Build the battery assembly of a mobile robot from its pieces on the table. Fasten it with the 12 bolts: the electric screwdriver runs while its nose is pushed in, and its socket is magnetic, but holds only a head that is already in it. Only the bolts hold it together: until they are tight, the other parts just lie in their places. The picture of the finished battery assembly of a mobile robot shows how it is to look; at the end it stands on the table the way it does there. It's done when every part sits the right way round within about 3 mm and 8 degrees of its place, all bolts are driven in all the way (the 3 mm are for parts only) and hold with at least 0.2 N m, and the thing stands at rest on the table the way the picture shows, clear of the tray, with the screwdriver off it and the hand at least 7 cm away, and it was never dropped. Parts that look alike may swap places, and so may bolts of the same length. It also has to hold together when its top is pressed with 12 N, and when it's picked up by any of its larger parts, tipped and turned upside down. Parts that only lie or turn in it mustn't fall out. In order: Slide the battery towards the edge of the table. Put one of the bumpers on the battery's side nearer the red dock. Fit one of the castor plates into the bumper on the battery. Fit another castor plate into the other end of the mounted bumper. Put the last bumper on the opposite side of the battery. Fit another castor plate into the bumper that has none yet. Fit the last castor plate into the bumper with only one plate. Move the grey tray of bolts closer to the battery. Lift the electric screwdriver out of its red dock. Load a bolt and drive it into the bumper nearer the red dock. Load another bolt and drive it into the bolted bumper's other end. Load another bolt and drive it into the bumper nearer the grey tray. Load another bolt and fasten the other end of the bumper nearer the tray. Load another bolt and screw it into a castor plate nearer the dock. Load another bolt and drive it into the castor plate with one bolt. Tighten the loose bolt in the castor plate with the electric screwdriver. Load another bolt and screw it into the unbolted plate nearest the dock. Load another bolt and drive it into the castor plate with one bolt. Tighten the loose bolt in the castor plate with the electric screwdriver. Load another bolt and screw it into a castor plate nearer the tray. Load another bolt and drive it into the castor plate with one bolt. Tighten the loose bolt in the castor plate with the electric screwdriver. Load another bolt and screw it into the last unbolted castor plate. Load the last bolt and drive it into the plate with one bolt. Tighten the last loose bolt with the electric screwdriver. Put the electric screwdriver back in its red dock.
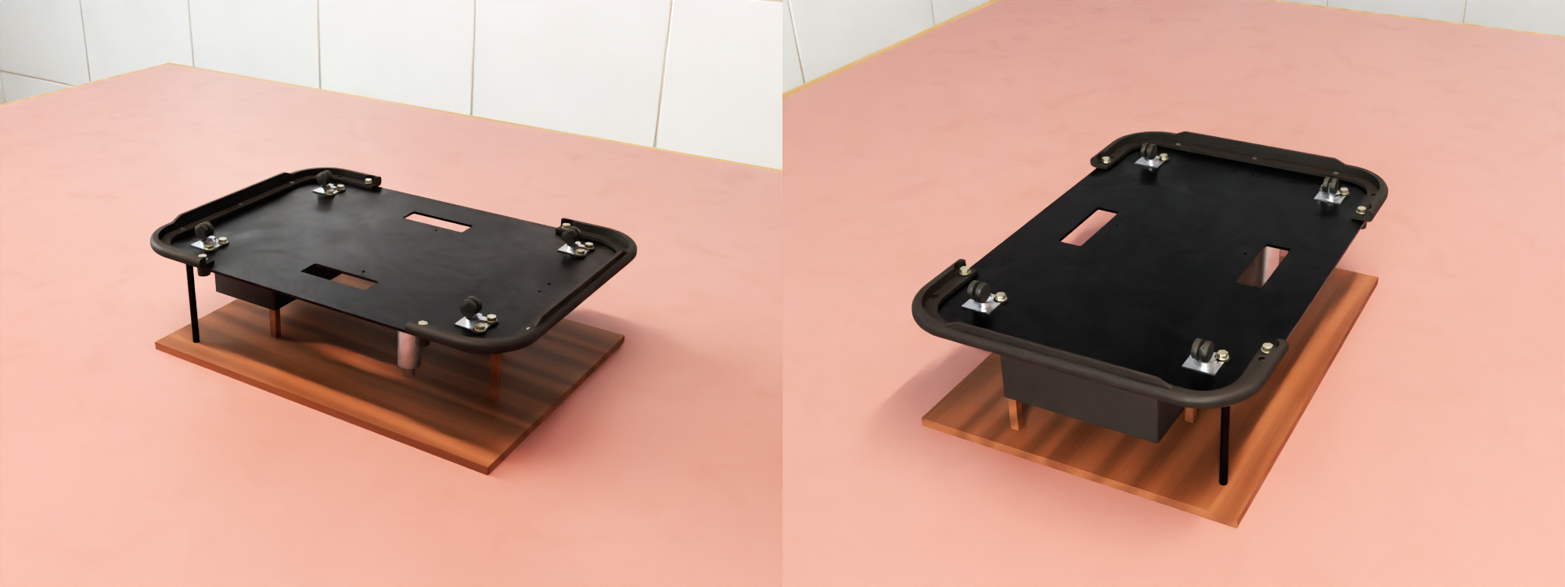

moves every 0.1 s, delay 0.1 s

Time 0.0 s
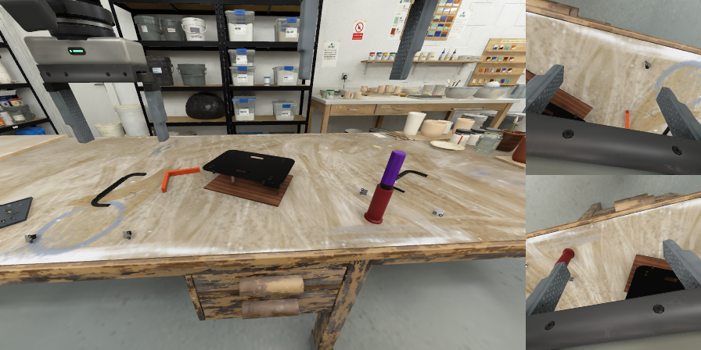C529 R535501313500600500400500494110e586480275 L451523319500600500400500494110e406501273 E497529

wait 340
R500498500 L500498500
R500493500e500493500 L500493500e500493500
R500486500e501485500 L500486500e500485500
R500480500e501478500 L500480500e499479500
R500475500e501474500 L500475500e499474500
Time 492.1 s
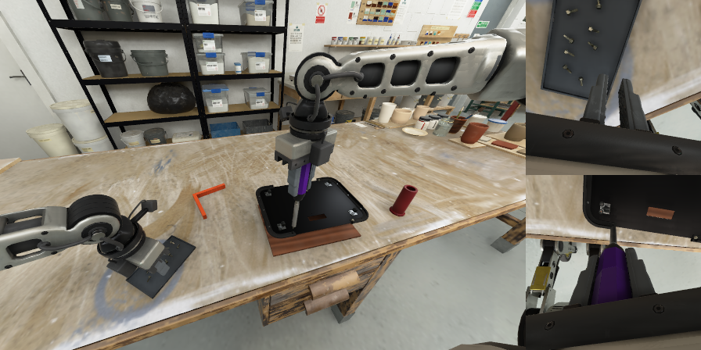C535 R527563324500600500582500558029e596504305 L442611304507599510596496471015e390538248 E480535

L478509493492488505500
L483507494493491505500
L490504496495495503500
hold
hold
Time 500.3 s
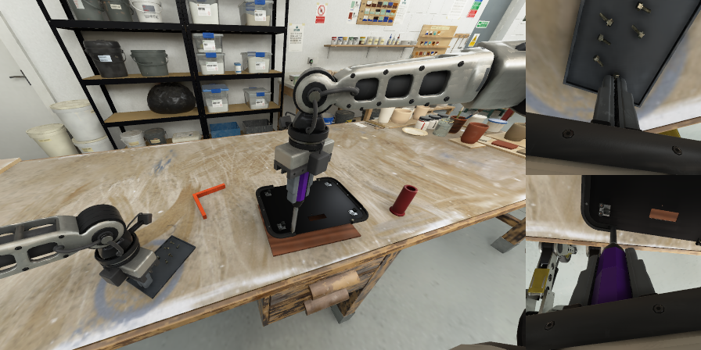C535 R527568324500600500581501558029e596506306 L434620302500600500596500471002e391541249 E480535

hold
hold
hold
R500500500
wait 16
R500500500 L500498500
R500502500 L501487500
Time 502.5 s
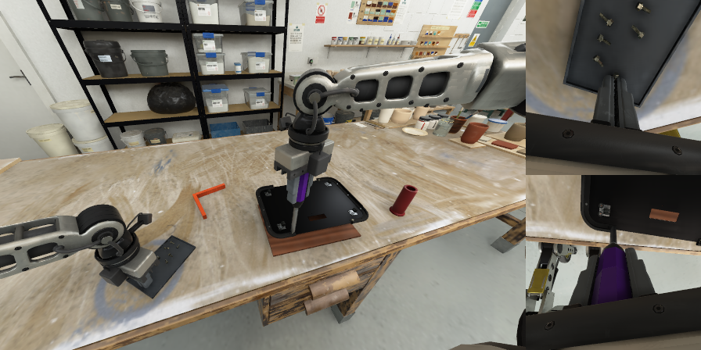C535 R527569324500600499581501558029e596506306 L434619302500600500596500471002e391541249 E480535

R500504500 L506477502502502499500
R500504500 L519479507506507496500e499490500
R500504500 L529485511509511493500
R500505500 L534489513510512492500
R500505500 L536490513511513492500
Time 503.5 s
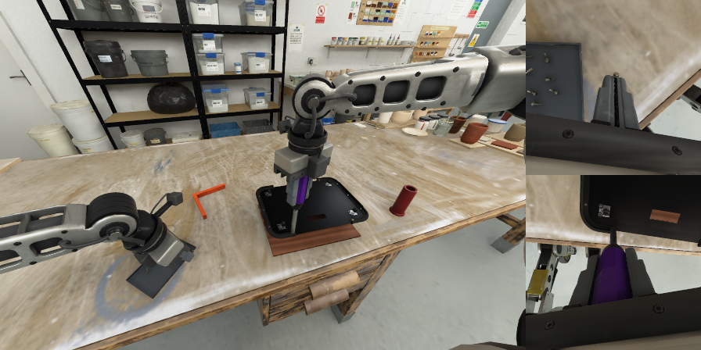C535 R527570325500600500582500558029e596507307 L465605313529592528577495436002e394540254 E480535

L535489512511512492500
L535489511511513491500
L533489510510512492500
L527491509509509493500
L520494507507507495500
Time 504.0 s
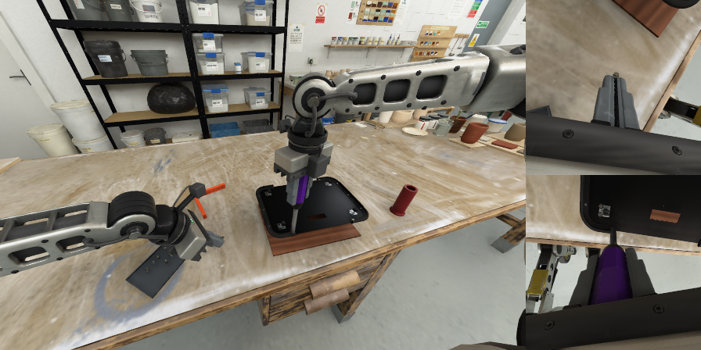C535 R526570325500600500581500558029e596506306 L483599318548580536560499420002e398544258 E480535

L510497503
hold
hold
hold
hold
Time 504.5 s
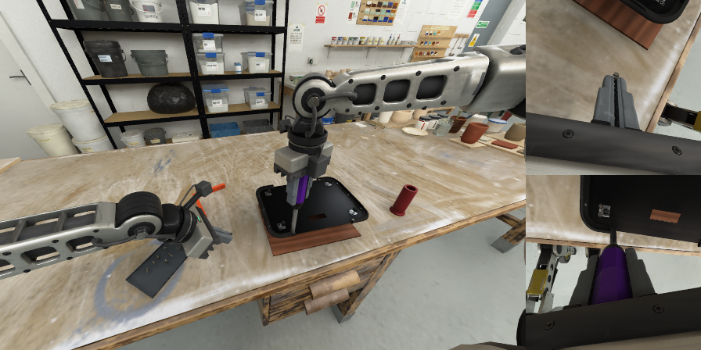C535 R527570325500600500581500558029e596507306 L485598319551578536558500418002e398545259 E480535

hold
hold
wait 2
R500504500 L500500501
R500505500
R500506500
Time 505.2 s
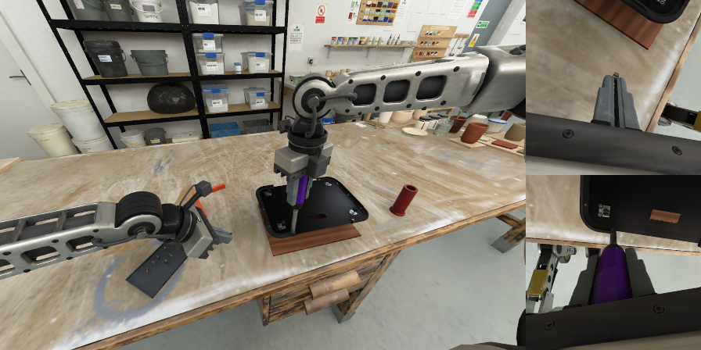C535 R527570325500600500581500558029e596507307 L485598319551578536558500418002e398545259 E480535

hold
hold
hold
hold
hold
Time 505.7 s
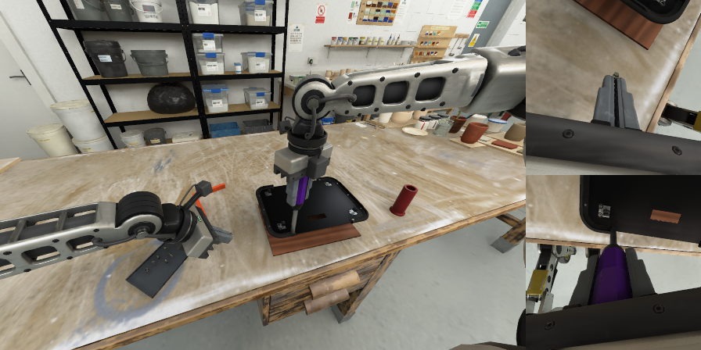C535 R527571325500600500581500558029e596507307 L485598319551578536558500418002e398545259 E480535

hold
hold
hold
hold
hold
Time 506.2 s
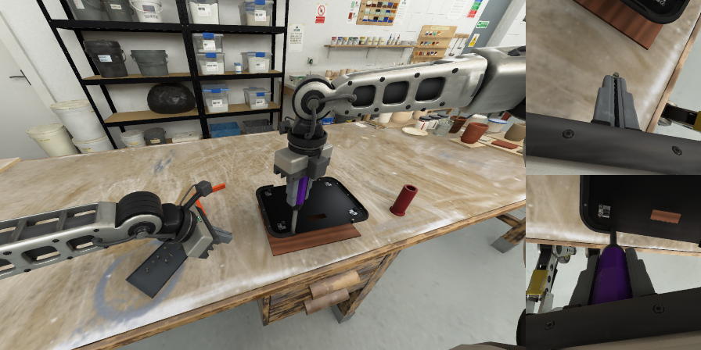C535 R527571325500600500581500558029e596507307 L485598319551578536558500418002e399545259 E480535

hold
hold
hold
hold
hold
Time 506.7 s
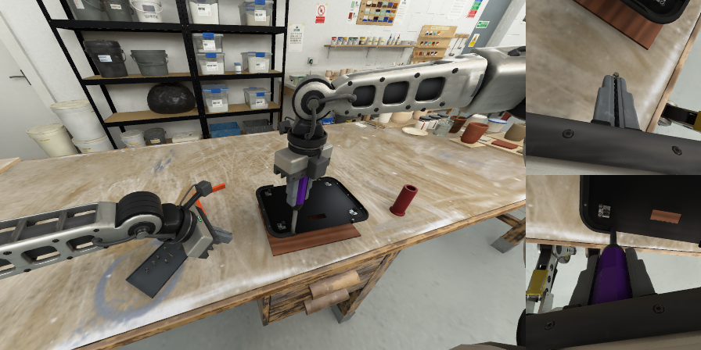C535 R527571325500600500581500558029e596507307 L485598319551578536558500418002e398545259 E480535

hold
hold
hold
hold
hold
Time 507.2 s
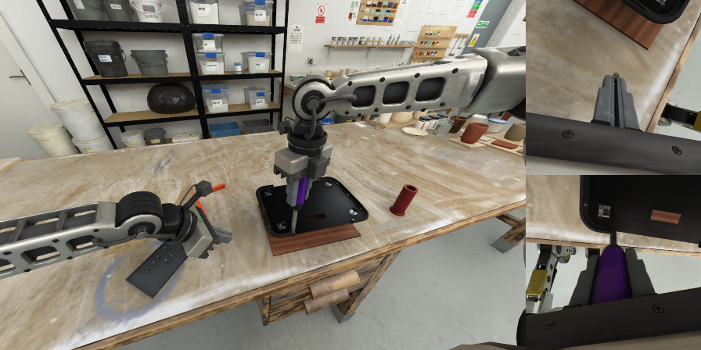C535 R527571325500600500581500558029e596507307 L485598319551578536558500418002e398545259 E480535

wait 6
R500501500
R500494500e500495497
R500486501
R499475501
R496475502498500504500
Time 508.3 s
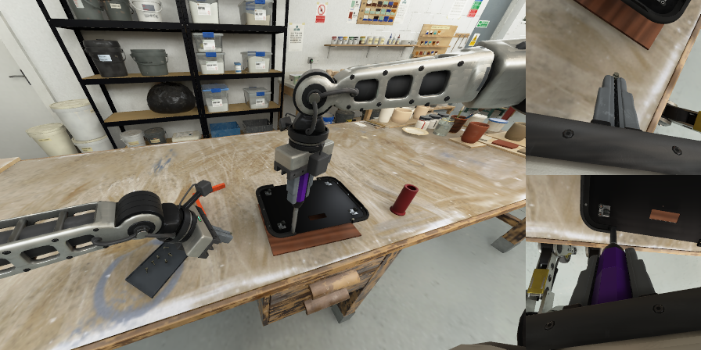C535 R527566325500600499582501558029e596504305 L485598319551578536558500418002e398544259 E480535

R490486505494500510500
R486498507490500514500
R485503508489500515500
R485504508489500515500
R484503509489500516500
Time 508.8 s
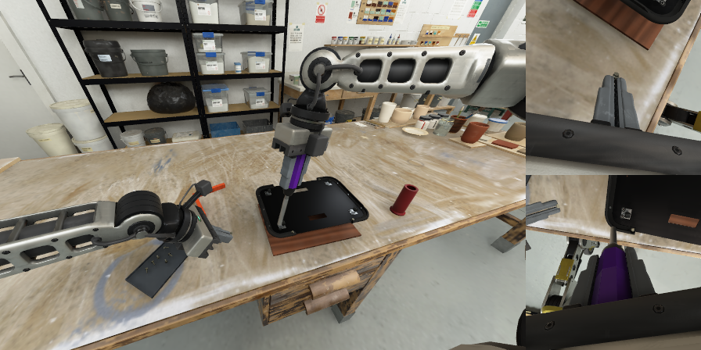C535 R520562328479596485579526556029e598510307 L485598319551578536558500418002e398545259 E480535

R484503509489500516500
R485503508490501516500e500513505
R484504507490501515500
R483507506490500514500
R483511503492500511500
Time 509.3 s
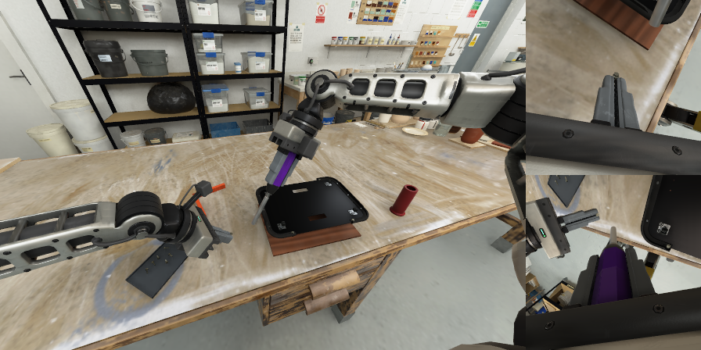C535 R511565332452581466566558547029e596519310 L485598319551578536558500418002e398545259 E480535

R485514496496500506500
R489512493
R495507496
hold
hold
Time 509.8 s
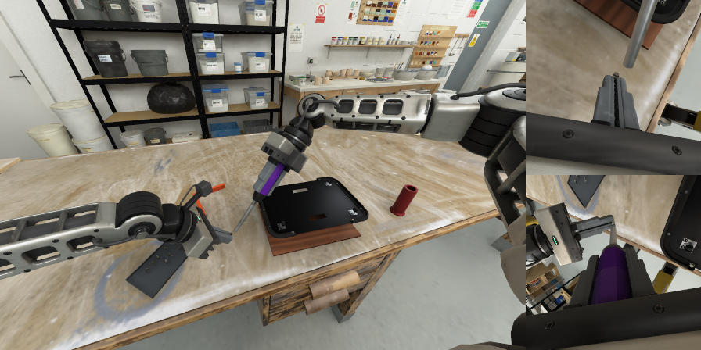C535 R506571331446575462561566544029e595522312 L485598319551578536558500418002e399545259 E480535

hold
hold
R500499500
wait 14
R499500501
R496502503
R494504504
R495505502
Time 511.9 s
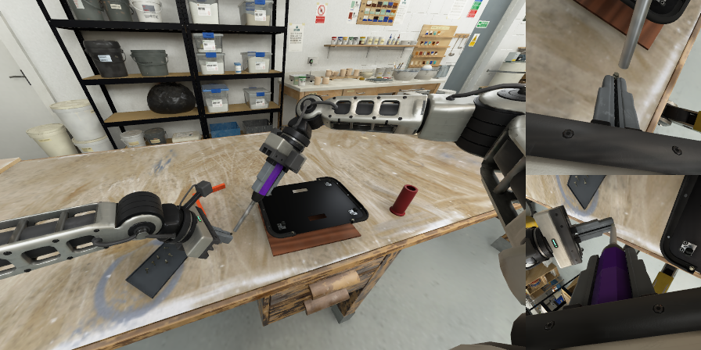C535 R504572332446575462561566543029e593522313 L485598319551578536558500418002e399545259 E480535

R497504499 L500499500
R498503498
R497503498
R497504498
R496505497
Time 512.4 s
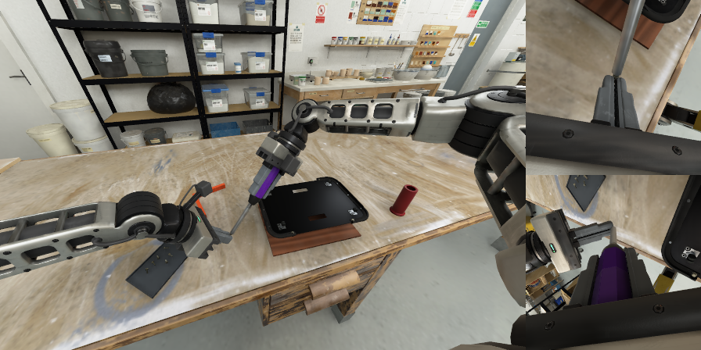C535 R503574332446575462562566543029e592523314 L485598319550579536558500419002e398545259 E480535

R496506496
R496505496
R497504496
L503496501
R498503498
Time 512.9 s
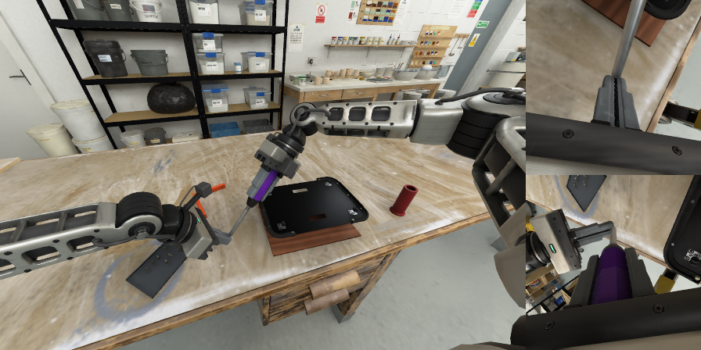C535 R502575331446575462561566543029e592523314 L485599319550579536558500419002e398545259 E480535

hold
R498503499
R499502499
R501499500
R502497501
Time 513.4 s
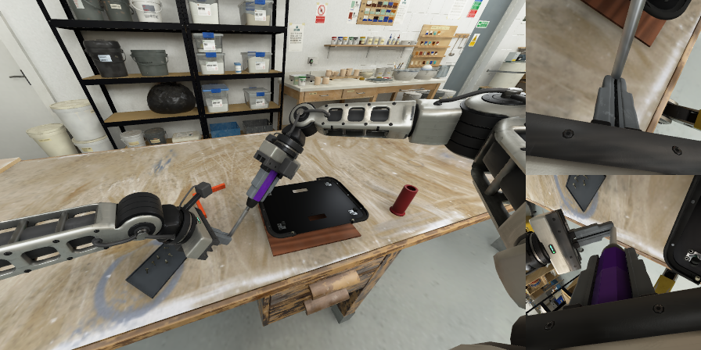C535 R502575331446575462561566543029e592523314 L485599319550579536558500419002e398545259 E480535

L502496501
hold
R500500500
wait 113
L501499500501500499514
hold
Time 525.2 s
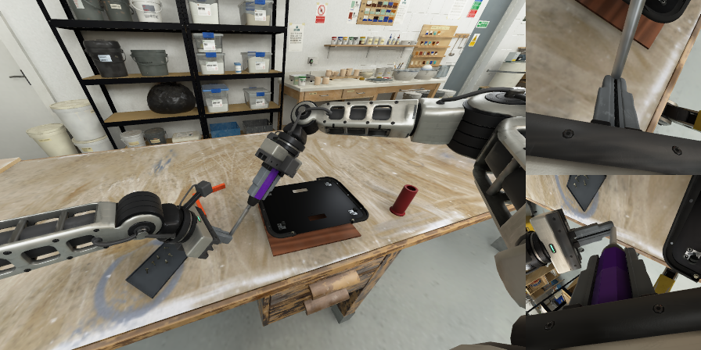C535 R502574331446575462561566543029e592523314 L485598319551578537558500418016e398545259 E480535

hold
hold
R503495502
R508487506
R511481513502500498500 L495499497499500500500
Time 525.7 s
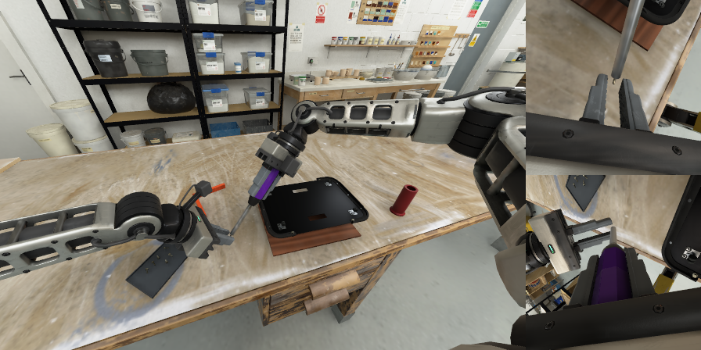C535 R504572332446575462561566544029e593523313 L485598319551577537558500418016e398545258 E480535

R510480521506500492500e491482501 L485495490499499501500
R506481527508500488500 L477494488498496501500
R504482529509500487500 L476500491494490501500
R505485530510501486500 L477506495492485502500e493494492
R507488531510501486500 L478508497491484503500
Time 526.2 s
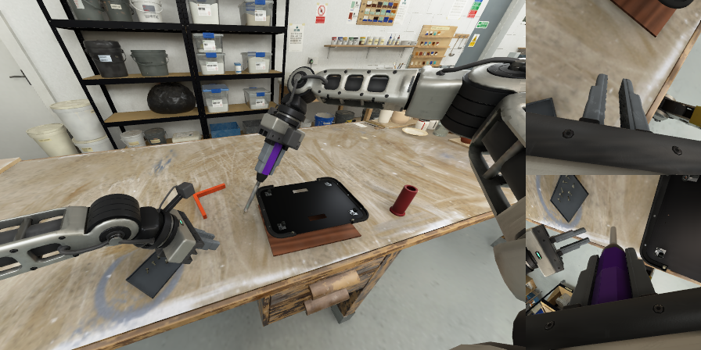C535 R508562346463589474573545551029e584513315 L475597315545581537569496427016e393542252 E480535

R507492532510500486500e474484504 L478508498491484503500
R508496533510500486500 L479508498491483502500
R509500534510500486500 L479509497491483502500
R510504535510500486500 L479509497491484503500
R510505532510500488500 L479507497491484503500
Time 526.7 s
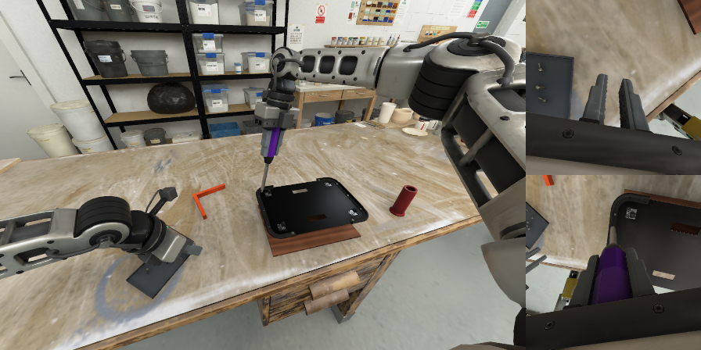C535 R513562366491599493581511557029e569508317 L462603313528590533589489456016e391541250 E480535

R508505525508500490500 L479507497492484502500
R506503517505499493500 L479508497492483502500
R503501508 L479508496491483503500
R501500502501500499500 L480508496491484503500
L480507496491484503500
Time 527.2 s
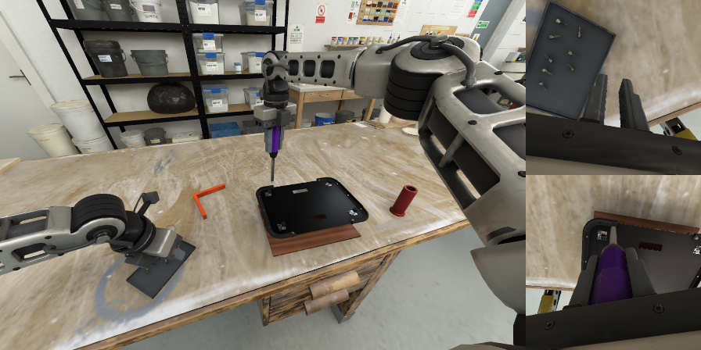C535 R515563373500600500582500558029e562509318 L450607311514596525599488488016e391541249 E480535

L480508495491484502500
L480508496492484502500
L479508496491484503500
L479508496491484503500
L480508496491484502500
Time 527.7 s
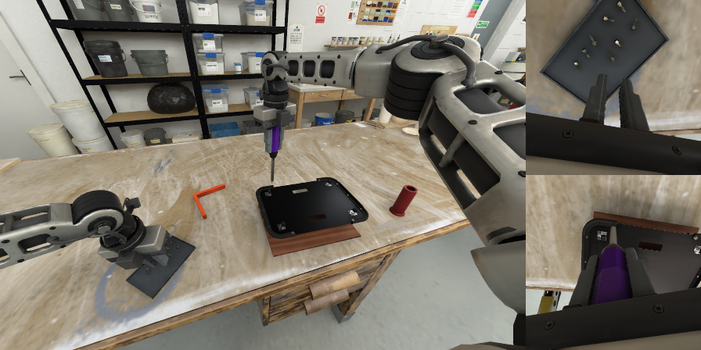C535 R515563372500600500582500558029e563509318 L440611309505599513598493518016e391541249 E480535

L480508495491483502500
L482506495492485503500
L486505496494488502500
L490504498496492501500
L495502499498496501500
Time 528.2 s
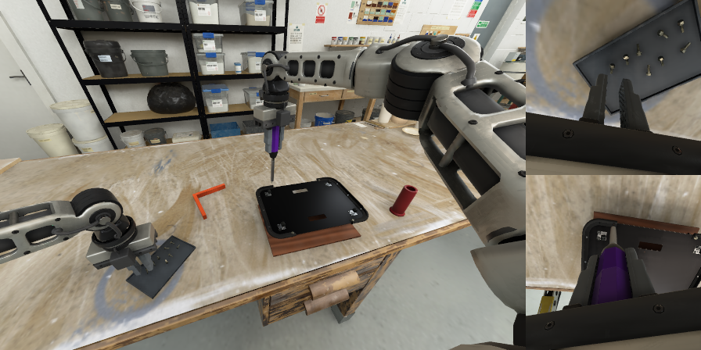C535 R515563372500600500582500558029e563509318 L431614307500600501591499542016e391542249 E480535

hold
L500499500
hold
hold
hold
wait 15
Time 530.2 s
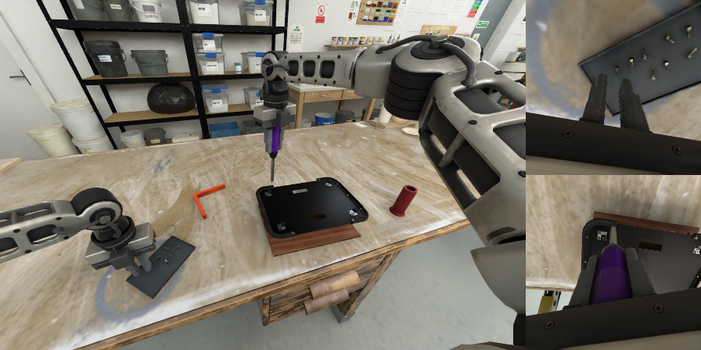C535 R515563372500600500582500558029e563509318 L431614307500600500590500543016e391542250 E480535

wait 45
L500501500500500500493
R500502500 L501506500500497500500
R501507499 L503512500500493500500
R501509499 L502514500500494500500e503503504
R501507500 L501512500
R500504501 L501507500
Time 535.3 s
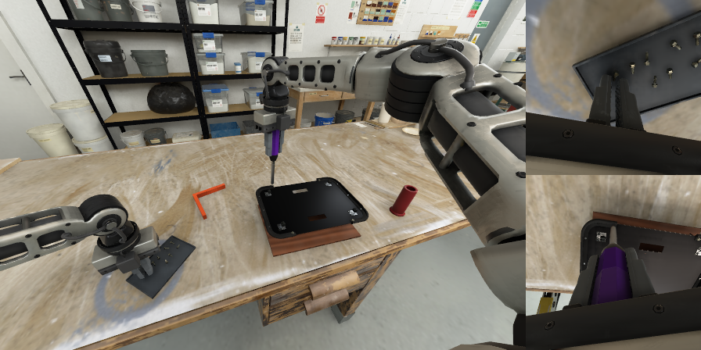C535 R515567372500600500582500558029e563510318 L432620307500600500587500549007e392544251 E480535

R500502500 L501504499500500500493
R500502500
R500502500
hold
R500500500
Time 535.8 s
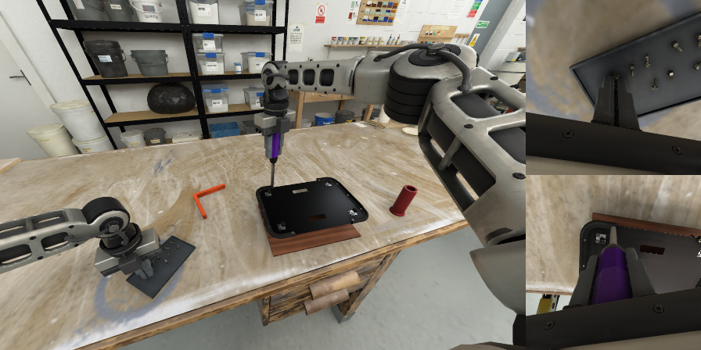C535 R515568372499600500582501558029e563510319 L432620307500600500587500549002e392544251 E480535

R500500500
R500500500
R500500500
hold
R500500500
R500500500
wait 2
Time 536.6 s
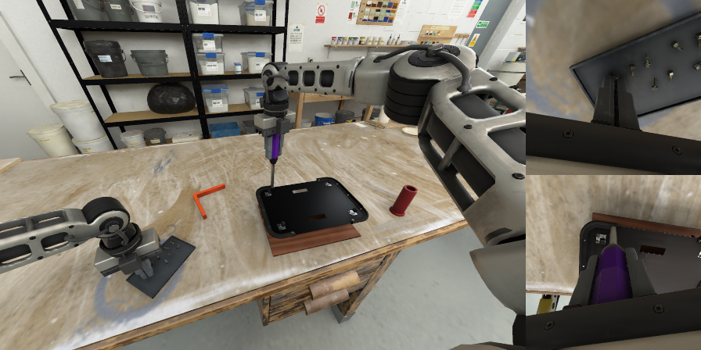C535 R515569372499600500582501558029e564511319 L432620307500600500587500549002e392544251 E480535

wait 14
L500496499
L500485499500501500500
L505478501502504499500
L513482503505510499500
L518489505507514499500
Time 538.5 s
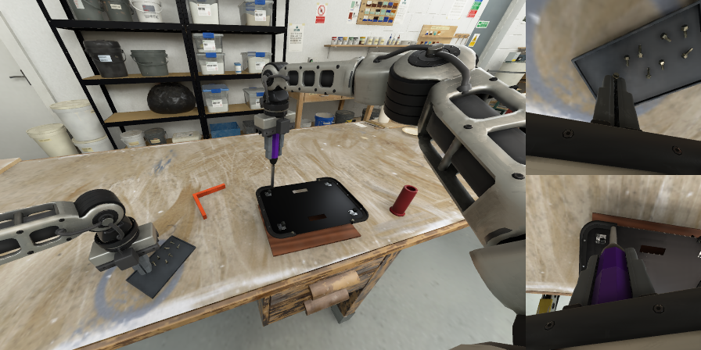C535 R515569372499600500582501558029e563511319 L435613308501600504590498543002e392541250 E480535

L520493506508516498500
L520494506508516497500
L520495505508516497500
R500501500 L520495505508516498500
R500503500 L521495505509516498500
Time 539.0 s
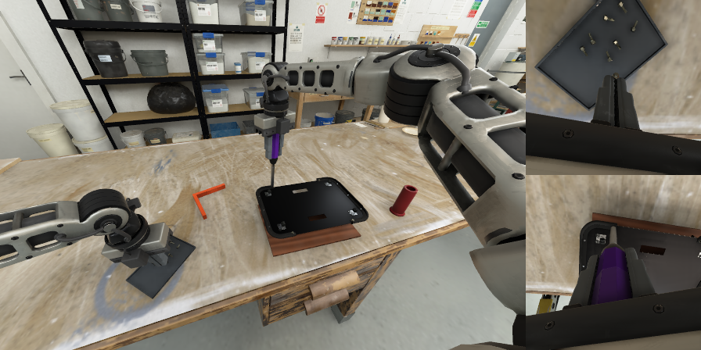C535 R515569372499600500582501558029e564511319 L446610311508598517599490513002e392541251 E480535

R500504500 L521494505509516498500
R500504500 L521494505508516498500
R500505500 L521494506508515498500
R500506500 L521494506508515498500
L521494505508516498500e502498504
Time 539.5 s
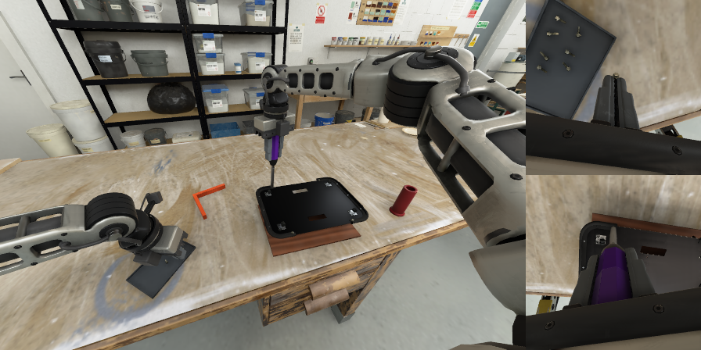C535 R515570372499600500582500558029e564511319 L457606314518594529597487481002e393542252 E480535

Re499500499 L520495505508516498500
L521494505508516498500
L521493505508516498500
L521494505508516498500
L521495505508515498500
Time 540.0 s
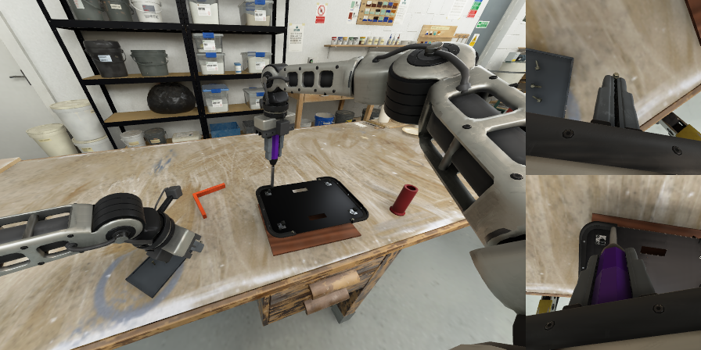C535 R515570372499600500582500558029e563510319 L469602316531588535586489451002e395542255 E480535

L521494504508515498500
L521494504509516498500
L521494504509516498500
L520494504508516498500
L519494503507514498500
